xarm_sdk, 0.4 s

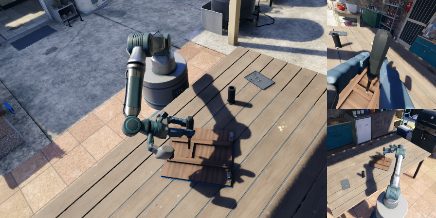R 610 -375 971, 60 71 -36, 76 -65 -4, 29. Base. Camera 1053 -800 1770, -57 40 -72, 69 71 -15
arm.set_servo_cartesian([609.6, -375.2, 970.7, -174.5, -68.5, 44.0])
arm.set_gripper_position(272)
base.move(0.0, 0.0, 0.0)

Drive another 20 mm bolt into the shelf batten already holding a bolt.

arm.set_servo_cartesian([563.9, -447.8, 966.0, -179.3, -72.2, 43.3])
arm.set_gripper_position(0)
